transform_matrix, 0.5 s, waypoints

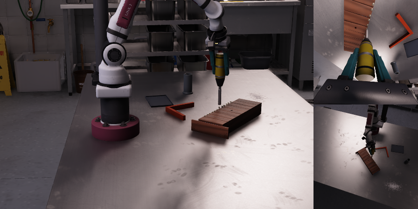R 392 103 191, 16 27 -95, -86 51 -1, 37. Camera 49 -1636 621, 6 95 -30, 100 -6 -1
matrix: -0.478 -0.863 0.164 0.392 -0.820 0.505 0.269 0.103 -0.315 -0.006 -0.949 0.191; gripper: 0.037

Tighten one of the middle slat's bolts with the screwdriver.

matrix: -0.479 -0.863 0.163 0.391 -0.820 0.506 0.267 0.102 -0.313 -0.006 -0.950 0.189; gripper: 0.027
